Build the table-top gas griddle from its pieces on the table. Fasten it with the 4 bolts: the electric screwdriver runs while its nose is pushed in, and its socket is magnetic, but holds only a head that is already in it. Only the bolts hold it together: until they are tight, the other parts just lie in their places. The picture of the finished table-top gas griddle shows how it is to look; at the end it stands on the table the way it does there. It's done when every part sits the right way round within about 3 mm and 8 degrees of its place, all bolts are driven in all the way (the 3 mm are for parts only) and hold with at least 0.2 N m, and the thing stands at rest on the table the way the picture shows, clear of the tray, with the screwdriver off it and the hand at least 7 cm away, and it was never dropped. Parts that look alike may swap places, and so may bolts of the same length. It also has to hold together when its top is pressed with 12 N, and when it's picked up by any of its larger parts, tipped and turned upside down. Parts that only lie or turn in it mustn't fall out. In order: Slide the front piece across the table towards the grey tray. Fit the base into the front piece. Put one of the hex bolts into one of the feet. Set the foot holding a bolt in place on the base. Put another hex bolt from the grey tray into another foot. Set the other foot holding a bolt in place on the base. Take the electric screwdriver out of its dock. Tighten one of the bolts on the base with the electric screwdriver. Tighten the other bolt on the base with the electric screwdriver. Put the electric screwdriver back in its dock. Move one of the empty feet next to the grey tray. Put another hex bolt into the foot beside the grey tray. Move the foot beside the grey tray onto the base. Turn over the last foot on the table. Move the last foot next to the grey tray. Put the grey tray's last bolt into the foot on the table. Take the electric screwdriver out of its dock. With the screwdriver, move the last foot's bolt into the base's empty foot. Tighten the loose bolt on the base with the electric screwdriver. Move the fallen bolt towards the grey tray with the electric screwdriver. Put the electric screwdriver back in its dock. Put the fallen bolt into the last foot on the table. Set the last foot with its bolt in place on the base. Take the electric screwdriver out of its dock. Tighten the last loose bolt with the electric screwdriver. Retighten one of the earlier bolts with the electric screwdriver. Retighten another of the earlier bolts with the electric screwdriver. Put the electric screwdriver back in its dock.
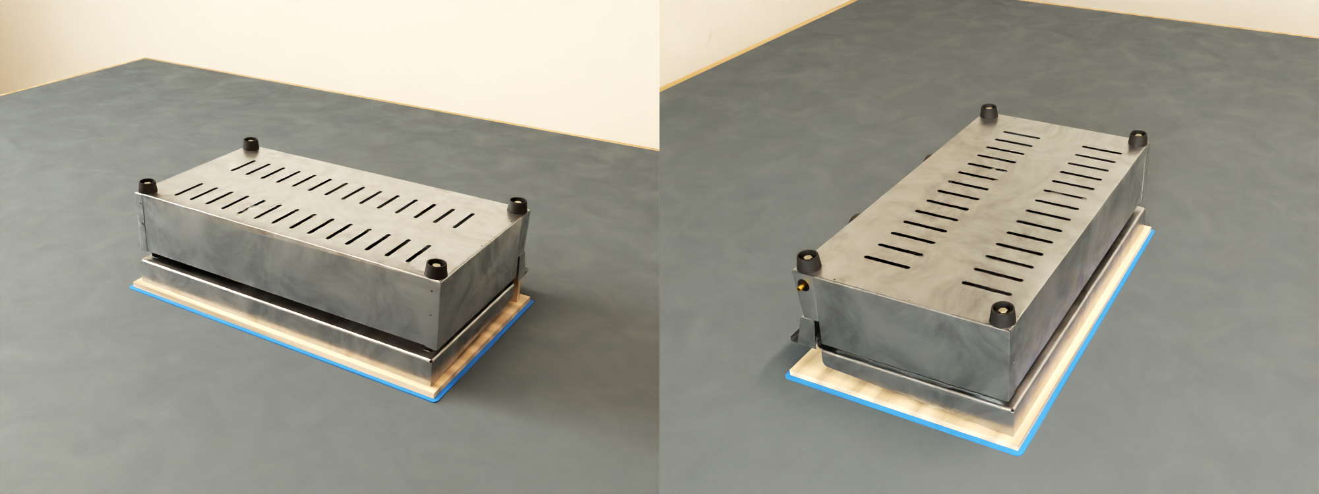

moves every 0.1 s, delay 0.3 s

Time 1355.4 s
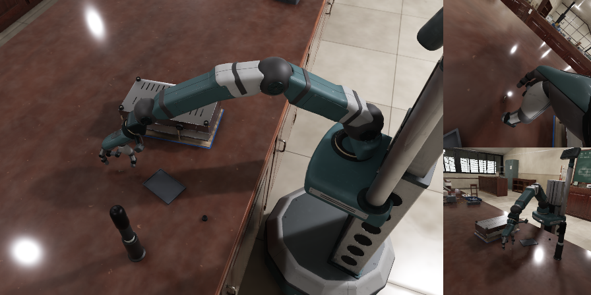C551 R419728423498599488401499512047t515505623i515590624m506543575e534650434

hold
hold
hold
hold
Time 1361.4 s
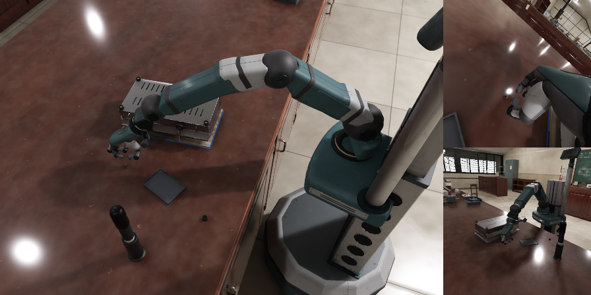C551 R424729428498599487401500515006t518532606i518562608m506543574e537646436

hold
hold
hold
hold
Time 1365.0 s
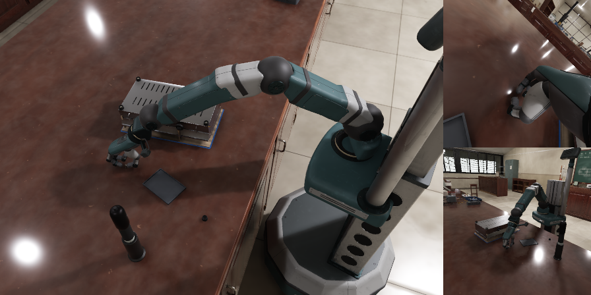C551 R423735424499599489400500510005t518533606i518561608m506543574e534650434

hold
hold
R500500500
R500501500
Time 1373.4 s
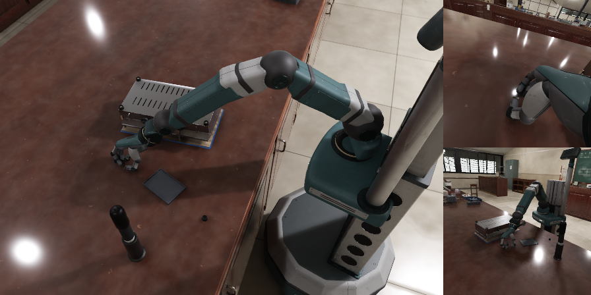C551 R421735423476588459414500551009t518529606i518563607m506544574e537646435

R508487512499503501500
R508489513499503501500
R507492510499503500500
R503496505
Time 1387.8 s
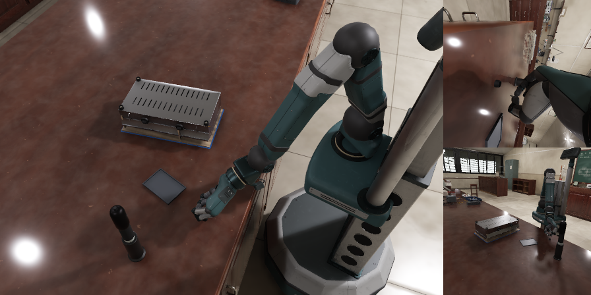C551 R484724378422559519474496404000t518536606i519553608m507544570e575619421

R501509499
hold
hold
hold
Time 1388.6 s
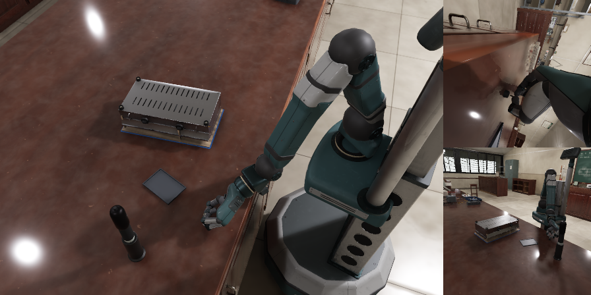C551 R486729377419556518478499402000t518536606i519553608m507544570e573621419

hold
hold
hold
hold
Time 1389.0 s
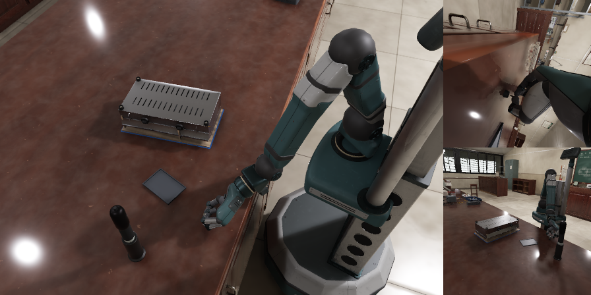C551 R486729377419556518478499402000t518536606i519553608m507544570e573621419

hold
hold
hold
hold
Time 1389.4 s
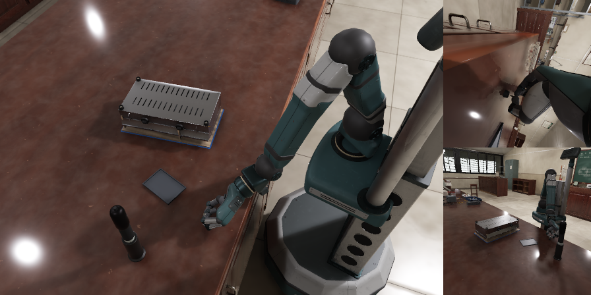C551 R486729377419556518478499402000t518536606i519553608m507544570e573621419

hold
R501500501
R500500503
R500500504
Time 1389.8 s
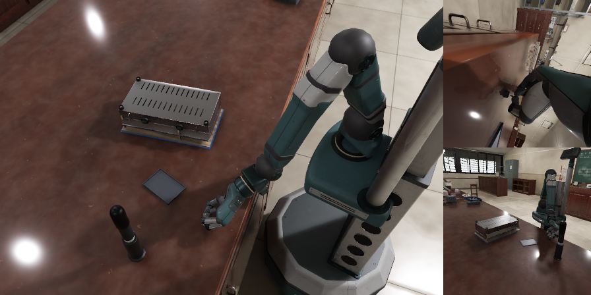C551 R486729377419556518478499402000t518536606i519553608m507544570e573621419

R500500502500500500500
hold
hold
hold
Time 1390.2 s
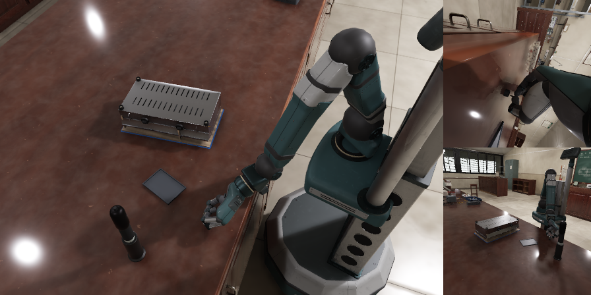C551 R486729378419556518477499403000t518536606i519553608m507544570e573620419

hold
hold
hold
hold
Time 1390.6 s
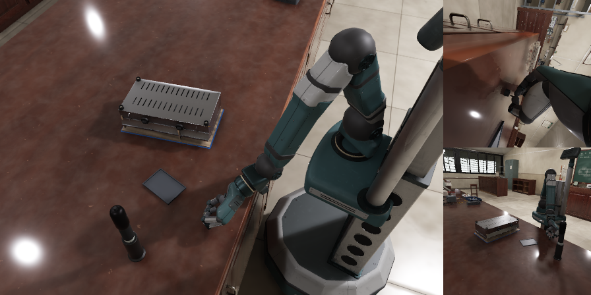C551 R487729378419556518477499403000t518536606i519553608m507544570e573620419

hold
hold
hold
hold
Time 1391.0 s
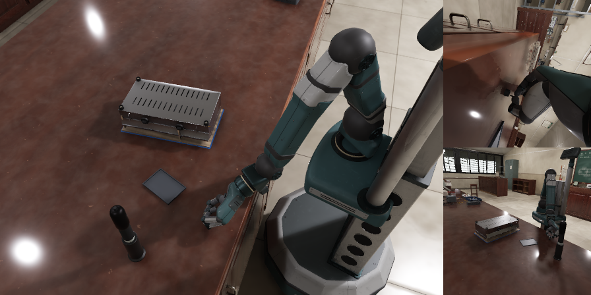C551 R487729378419556518477499403000t518536606i519553608m507544570e573620419

hold
hold
hold
hold
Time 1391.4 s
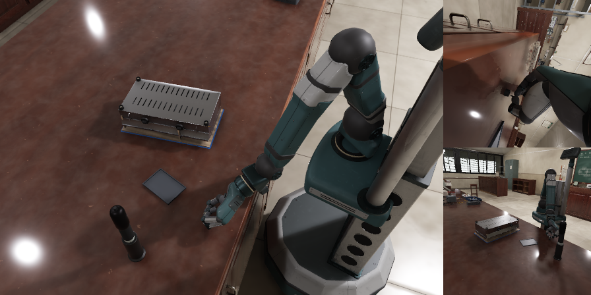C551 R487729378419556518477499403000t518536606i519553608m507544570e573620419

hold
hold
hold
hold
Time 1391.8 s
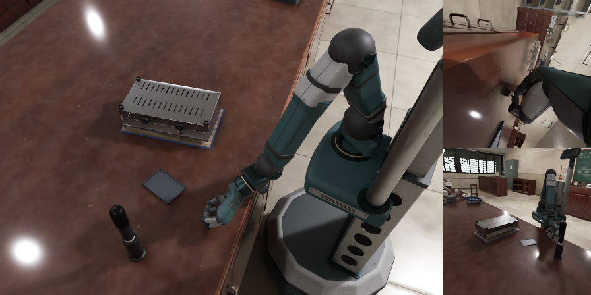C551 R487729378419556518477499403000t518536606i519553608m507544570e573620419

hold
hold
hold
hold
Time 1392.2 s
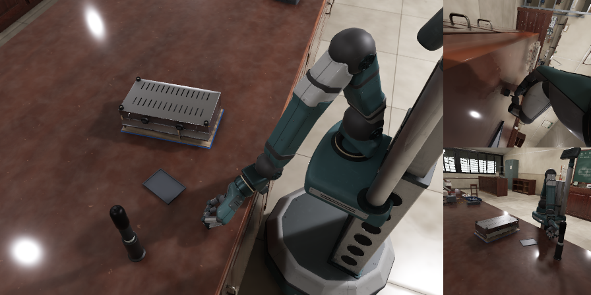C551 R487729378419556518477499403000t518536606i519553608m507544570e573620419

hold
hold
hold
hold
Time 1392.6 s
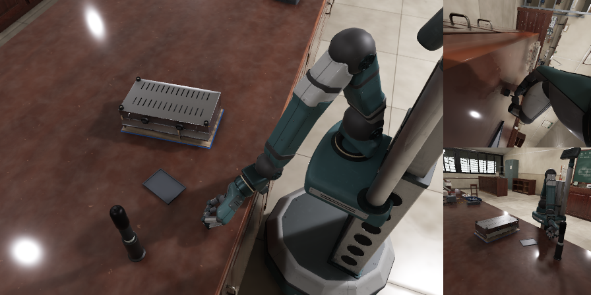C551 R487729378419556518477499403000t518536606i519553608m507544570e573620419

hold
hold
hold
hold
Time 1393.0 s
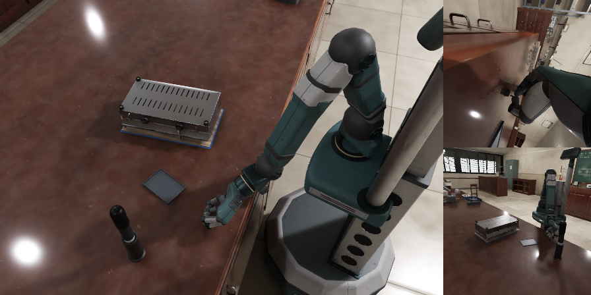C551 R487729378419556518477499403000t518536606i519553608m507544570e573620419

hold
hold
hold
hold
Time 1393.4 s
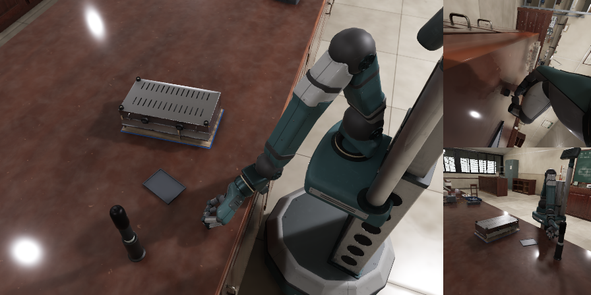C551 R487729378419556518477499403000t518536606i519553608m507544570e573620419

hold
hold
hold
hold
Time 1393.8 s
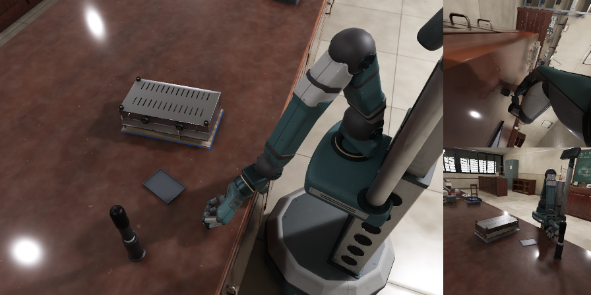C551 R487729378419556518477499403000t518536606i519553608m507544570e573620419

hold
hold
hold
hold
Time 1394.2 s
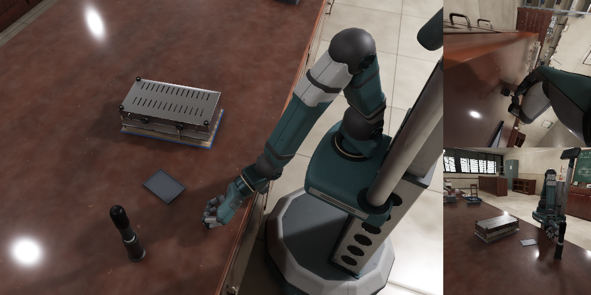C551 R487729378419556518477499403000t518536606i519553608m507544570e573620419

hold
hold
hold
hold
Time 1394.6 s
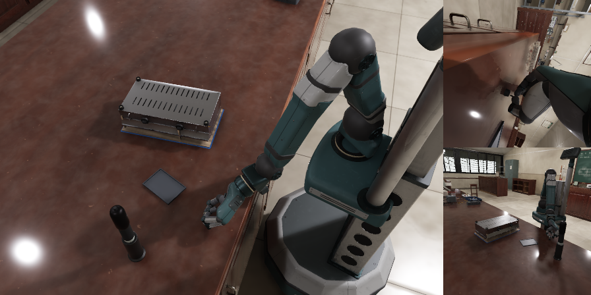C551 R487729378419556518477499403000t518536606i519553608m507544570e573620419

hold
hold
hold
hold
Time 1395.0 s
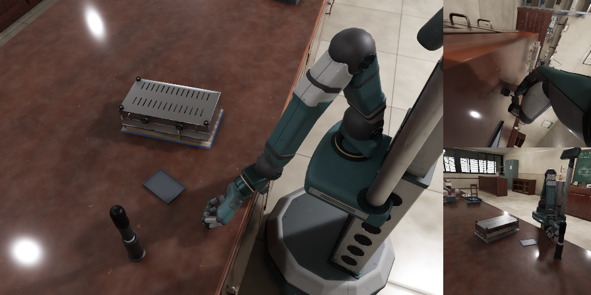C551 R487729378419556518477499403000t518536606i519553608m507544570e573620419

hold
hold
hold
hold
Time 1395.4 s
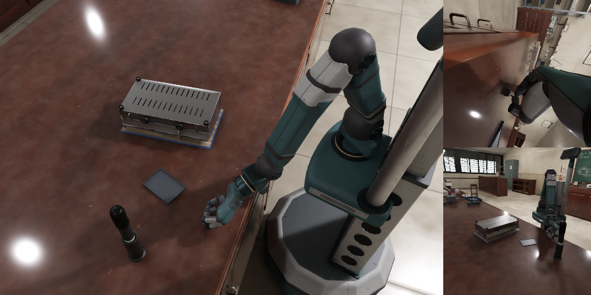C551 R487729378419556518477499403000t518536606i519553608m507544570e573620419

hold
hold
hold
hold
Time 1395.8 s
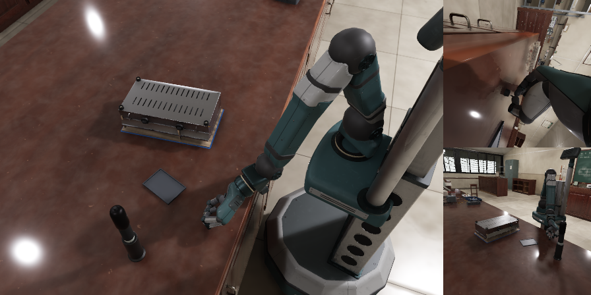C551 R487729378419556518477499403000t518536606i519553608m507544570e573620419

hold
hold
hold
hold
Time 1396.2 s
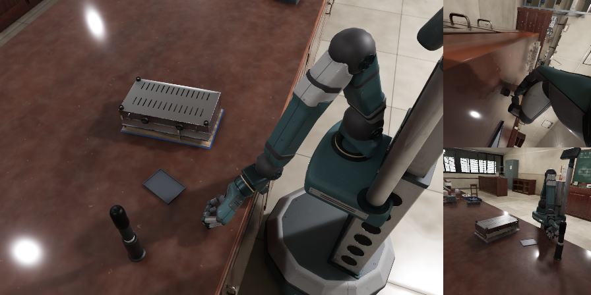C551 R487729378419556518477499403000t518536606i519553608m507544570e573620419

hold
hold
hold
hold
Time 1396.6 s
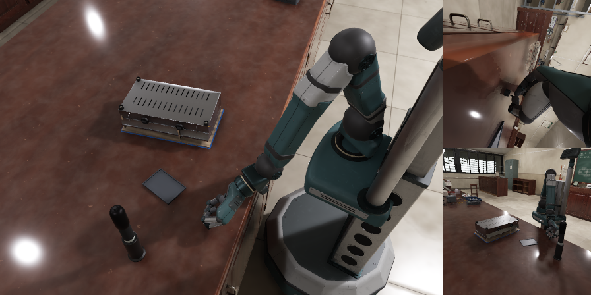C551 R487729378419556518477499403000t518536606i519553608m507544570e573620419

hold
hold
hold
hold
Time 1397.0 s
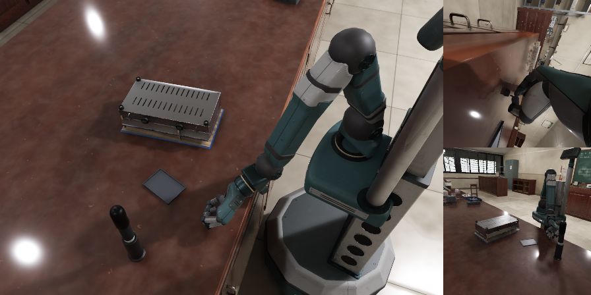C551 R487729378419556518477499403000t518536606i519553608m507544570e573620419

hold
hold
hold
hold
